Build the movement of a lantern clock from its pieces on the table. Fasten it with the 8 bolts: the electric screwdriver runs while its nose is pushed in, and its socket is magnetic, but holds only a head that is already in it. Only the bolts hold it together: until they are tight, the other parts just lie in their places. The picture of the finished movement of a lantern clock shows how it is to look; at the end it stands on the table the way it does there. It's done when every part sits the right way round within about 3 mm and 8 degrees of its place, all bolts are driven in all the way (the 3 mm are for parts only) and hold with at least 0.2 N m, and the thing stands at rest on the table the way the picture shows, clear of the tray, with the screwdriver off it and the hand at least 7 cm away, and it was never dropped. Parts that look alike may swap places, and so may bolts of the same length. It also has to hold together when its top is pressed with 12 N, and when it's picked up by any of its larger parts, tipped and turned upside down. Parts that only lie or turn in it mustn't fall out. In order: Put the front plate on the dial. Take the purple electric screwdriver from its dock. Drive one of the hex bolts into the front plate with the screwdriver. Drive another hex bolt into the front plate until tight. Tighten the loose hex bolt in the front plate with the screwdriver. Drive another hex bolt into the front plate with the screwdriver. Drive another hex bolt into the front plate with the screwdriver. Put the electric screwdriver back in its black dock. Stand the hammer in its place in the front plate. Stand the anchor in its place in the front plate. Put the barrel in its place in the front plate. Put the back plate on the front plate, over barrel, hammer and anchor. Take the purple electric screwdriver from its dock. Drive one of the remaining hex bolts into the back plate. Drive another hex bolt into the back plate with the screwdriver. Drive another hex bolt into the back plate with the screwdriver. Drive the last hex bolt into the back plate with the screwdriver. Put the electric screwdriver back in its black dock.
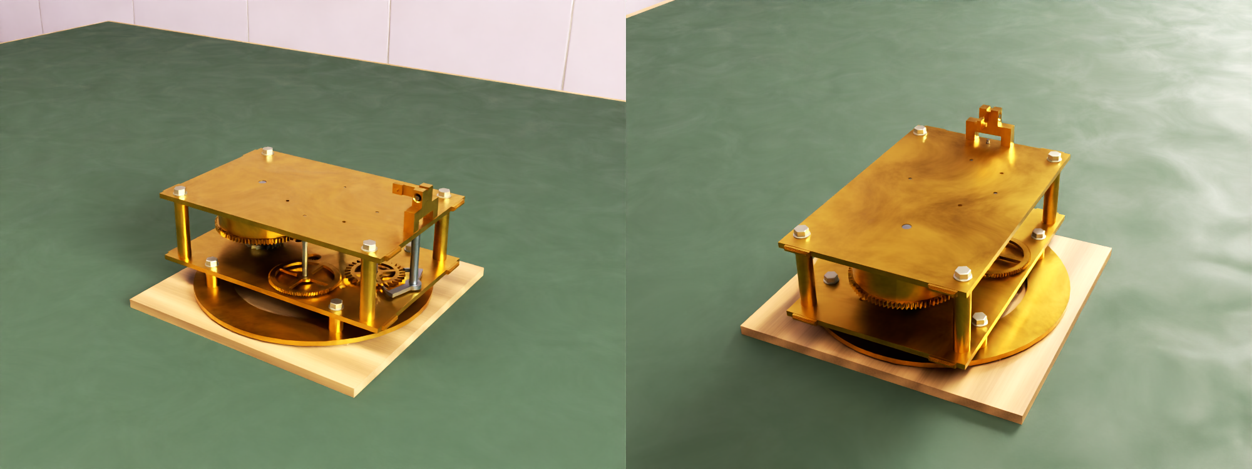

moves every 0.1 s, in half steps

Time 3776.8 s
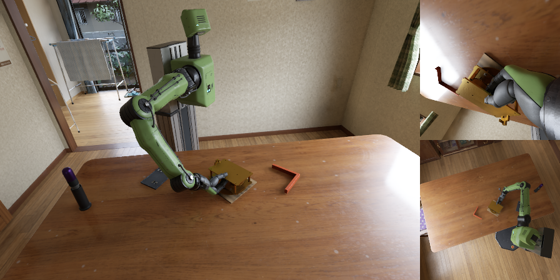C530 R509650431571495570505600502000t515541625i523554625m506554625r490543556e436570424

hold
hold
Rt501513496
hold
hold
Rm499493496
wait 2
R499500502500498500500
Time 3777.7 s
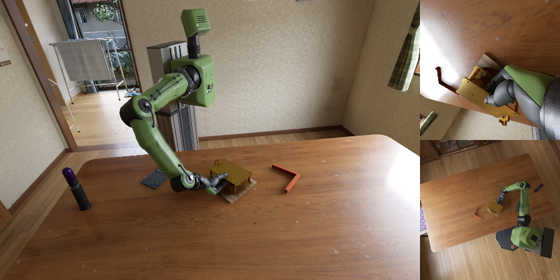C530 R509650431571495570505600502000t515541625i523554625m506554625r490543556e436570424

hold
R499498502500498500500
R499498502500496500500
hold
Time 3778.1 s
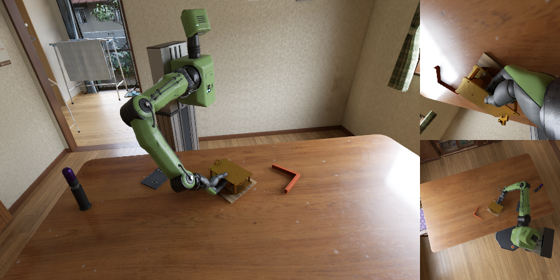C530 R508650431570496571505600502000t515541625i523554625m506554625r490543556e437569423

R500498502500496500500
R500498502500496500500
R500498502
R500498502500498500500i498491497
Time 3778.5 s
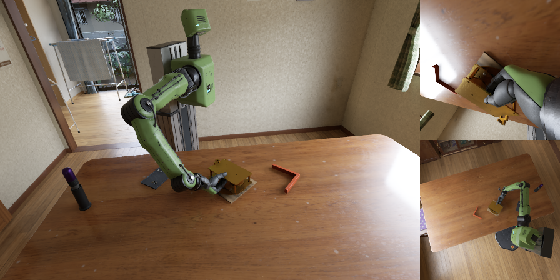C530 R508650432569496573504600502000t515541625i523554625m506554625r490543556e438569423

Rt501513495
hold
hold
hold
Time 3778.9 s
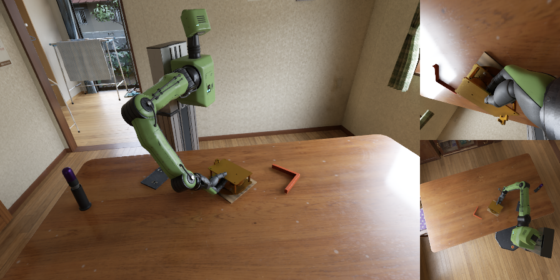C530 R508650432568496573504600501000t515541625i523554626m506554625r490543556e438569423

hold
hold
hold
hold
hold
hold
hold
hold
hold
hold
hold
hold
hold
hold
hold
hold
hold
hold
hold
hold
hold
hold
hold
hold
hold
hold
hold
hold
hold
hold
hold
hold
hold
hold
Rt500512496
hold
hold
Rt501513495
hold
hold
hold
hold
hold
hold
hold
hold
hold
hold
hold
hold
hold
hold
hold
hold
hold
hold
hold
Rm500494497
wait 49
Rt502513496
hold
Ri499491497
